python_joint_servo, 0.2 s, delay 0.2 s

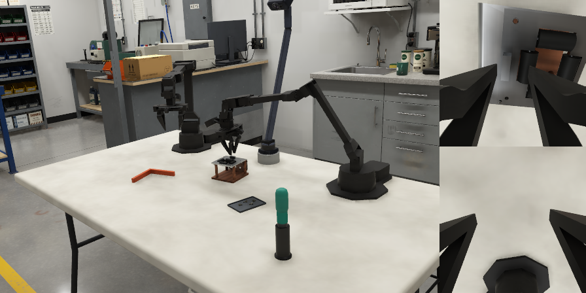R joints 36 -10 108 0 81 -1, 308 -291 186, 1 1 -100, 60 -80 0, 62. L joints 70 32 66 0 83 -7, 229 -4 106, -1 2 -100, 98 22 0, 27. Camera 1430 1217 632, -65 -70 -28, -72 69 -6
right.servo_j([0.625, -0.172, 1.889, 0.002, 1.416, -0.017])
right.gripper.move(0.062)
left.servo_j([1.228, 0.562, 1.145, 0.000, 1.454, -0.122])
left.gripper.move(0.027)

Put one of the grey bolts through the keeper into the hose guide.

left.servo_j([1.103, 0.485, 1.175, 0.001, 1.489, 0.120])
left.gripper.move(0.064)
